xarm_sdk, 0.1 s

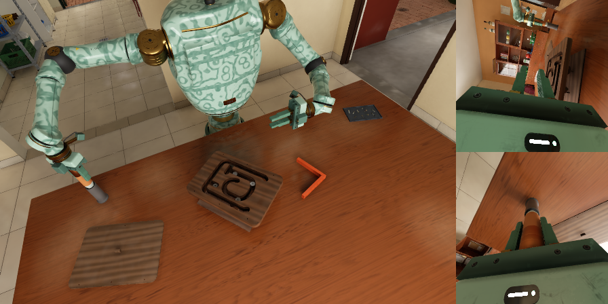R 294 -646 156, 0 0 -100, 59 80 0, 34. L 422 72 214, 0 -100 0, 0 0 -100, 22. Base. Camera 1014 -264 840, -64 16 -75, 37 92 -11
right.set_servo_cartesian([293.8, -645.9, 156.1, 179.9, 0.2, 143.5])
right.set_gripper_position(266)
left.set_servo_cartesian([421.8, 72.0, 214.4, -90.2, -0.2, -180.0])
left.set_gripper_position(173)
base.move(0.0, 0.0, 0.0)

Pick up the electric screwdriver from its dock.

right.set_servo_cartesian([293.0, -646.7, 158.2, 180.3, 0.1, 143.5])
right.set_gripper_position(189)
left.set_servo_cartesian([421.6, 74.0, 214.3, -90.7, -0.3, -180.0])
